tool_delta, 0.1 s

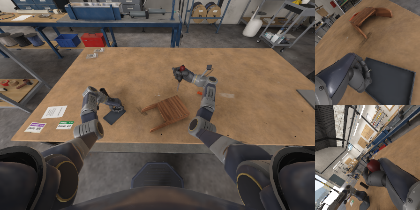R 84 415 522, -97 -1 -23, -23 -6 97, 0, tips 35 65 102, 20 39 67, 5 38 67, -9 33 63, -22 32 60. L -301 702 431, 2 99 -10, -97 0 -25, 0, tips 18 -40 105, 19 -54 106, 7 -44 63, -10 -42 57, -21 -41 51. Base. Head 0 55. Camera 699, 0 82 57, 100 0 0

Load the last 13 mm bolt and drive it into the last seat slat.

R500501500500499500500t499503498i500507489m499506490r499509493l500510488 L501501498500500500501t500497499i500503500m500500500r500498499l500500500 B500500500
